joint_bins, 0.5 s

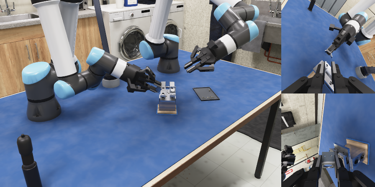R joints 13 17 151 223 59 87, 425 -70 151, 57 66 -49, -52 -17 -84, 25. L joints 6 19 95 77 37 87, 516 48 233, -44 -76 -48, -82 11 56, 13. Camera 1119 -760 592, -68 59 -44, 67 75 -1

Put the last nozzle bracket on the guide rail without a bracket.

159 153 112 179 183 210 45 128 128 128 128 128 128 39
